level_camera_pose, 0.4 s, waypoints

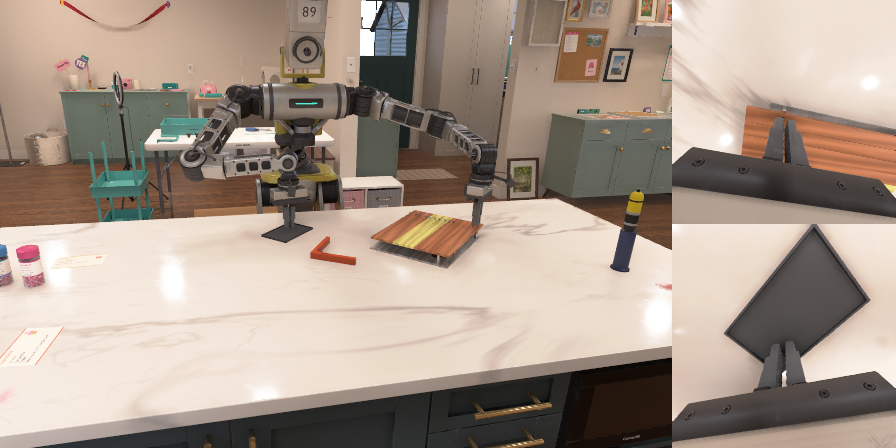R -143 544 1497, 0 100 0, -90 0 -43, 7. L 445 494 1421, 0 100 0, -55 0 -84, 5. Base. Camera 559, 1 34 94, 100 -2 0
R464636624500600500410500457007 L611623605500600500445500416005 B500500500

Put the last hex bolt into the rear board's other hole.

R464636624500600500410500457002 L611625605500600500445500416000
